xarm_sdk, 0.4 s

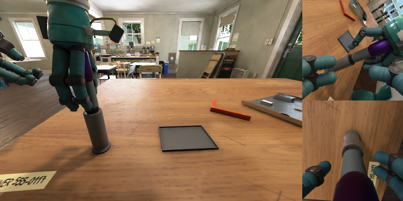R 408 135 150, -1 4 -100, -98 -18 1, 60, tips 0 -39 145, 12 37 146, -12 38 147. L 446 270 201, 8 -94 -34, -59 -32 74, 40, tips 0 29 129, 12 -28 131, -12 -28 131. Base. Head 0 24. Camera 194 0 233, 91 0 -41, 0 -100 0
right.set_servo_cartesian([408.3, 135.4, 149.6, 179.7, 2.4, -79.7])
right.set_gripper_position(402)
right.move_thumb(0.0, -39.2, 145.3)
right.move_index(11.5, 37.4, 146.3)
right.move_middle(-11.5, 37.6, 146.8)
left.set_servo_cartesian([445.6, 270.1, 200.6, 114.8, -35.4, -9.9])
left.set_gripper_position(269)
left.move_thumb(0.0, 29.3, 129.4)
left.move_index(11.5, -27.8, 130.7)
left.move_middle(-11.5, -27.6, 130.6)
base.move(0.0, 0.0, 0.0)
head.move(0.0, 24.1)

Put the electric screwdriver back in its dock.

right.set_servo_cartesian([409.5, 135.9, 165.5, 179.7, 2.4, -79.8])
right.set_gripper_position(423)
right.move_thumb(0.0, -40.3, 145.3)
right.move_index(11.5, 38.9, 146.3)
right.move_middle(-11.5, 39.7, 146.8)
left.set_servo_cartesian([445.6, 270.1, 200.7, 114.9, -35.3, -9.9])
left.move_thumb(0.0, 28.8, 129.3)
left.move_index(11.5, -27.7, 130.5)
left.move_middle(-11.5, -27.7, 130.5)
base.move(0.0, -0.1, 0.0)
head.move(0.0, 24.2)
